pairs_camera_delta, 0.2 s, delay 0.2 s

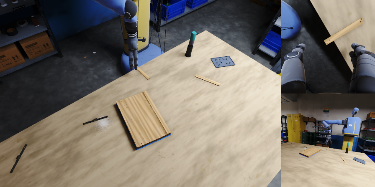R -49 -242 1273, 2 62 79, 4 78 -62, 146, tips 0 -84 180, 15 84 180, -15 85 180. Base. Camera 954, 1 -60 -80

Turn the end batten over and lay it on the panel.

position x=-9 y=-7 z=+11 rotation rx=-9.7 ry=+6.3 rz=-4.8 grip=-46 thumb thumb_x=+0 thumb_y=+24 thumb_z=+4 index index_x=+0 index_y=-18 index_z=+3 middle middle_x=+0 middle_y=-18 middle_z=+3 | base forward=+0 left=+0 turn_left=+0.0
